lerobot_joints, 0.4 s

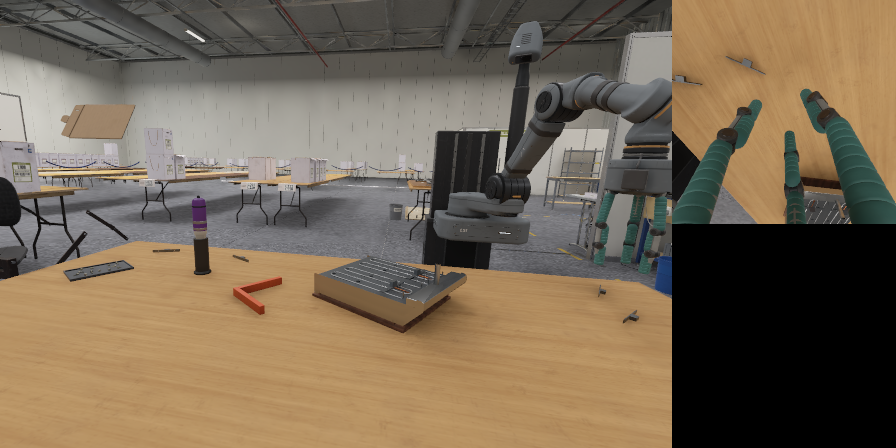R joints -33 17 29 81 -24 84 60, 577 199 907, 0 0 -100, 93 37 0, 62. Torso joints 634. Base. Camera 1293 -252 1086, -96 -19 -19, -19 98 2
{"j1.pos": -33.2, "j2.pos": 16.7, "j3.pos": 28.8, "j4.pos": 80.6, "j5.pos": -24.4, "j6.pos": 83.5, "j7.pos": 60.3, "grip.pos": 48, "t1.pos": 633.7, "forward.pos": 0.0, "left.pos": 0.0, "turn_left.pos": 0.0}

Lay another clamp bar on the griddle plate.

{"j1.pos": -36.9, "j2.pos": 12.1, "j3.pos": 27.8, "j4.pos": 83.3, "j5.pos": -23.3, "j6.pos": 81.6, "j7.pos": 52.7, "grip.pos": 48, "t1.pos": 633.7, "forward.pos": 0.0, "left.pos": 0.0, "turn_left.pos": 0.0}
